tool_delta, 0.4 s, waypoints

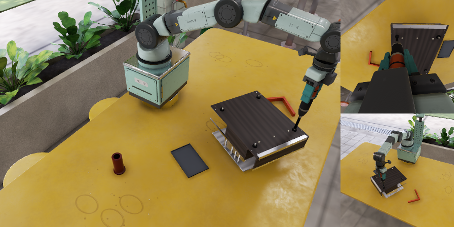R 486 602 736, 0 100 0, -80 0 -60, 34. Camera 911, 0 68 73, 100 0 0

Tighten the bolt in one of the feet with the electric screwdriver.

R500500498500500500466
